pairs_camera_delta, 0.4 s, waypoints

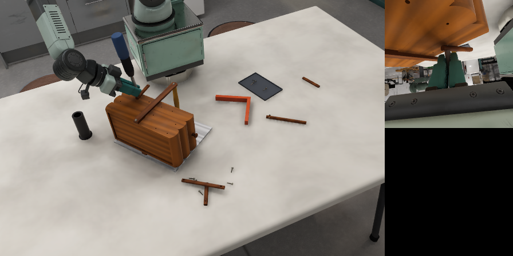R -183 -122 1181, 75 26 61, -34 -64 68, 10. Camera 920, -8 -71 -70

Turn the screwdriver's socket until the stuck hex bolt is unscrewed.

position x=+1 y=+4 z=-3 rotation rx=-1.8 ry=-12.3 rz=-11.5 grip=-10
